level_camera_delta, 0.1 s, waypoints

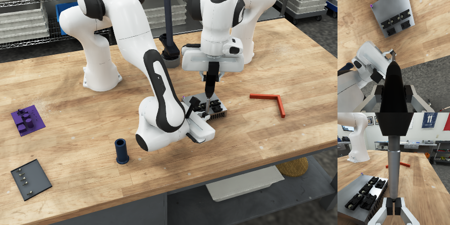R 137 811 861, 81 10 58, 58 0 -81, 3. L 144 637 865, 0 100 -5, 100 0 -4, 34. Camera 917, 0 68 74, 100 0 0

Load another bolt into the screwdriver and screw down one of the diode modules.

R501497500499500500502 L500507500500500500466
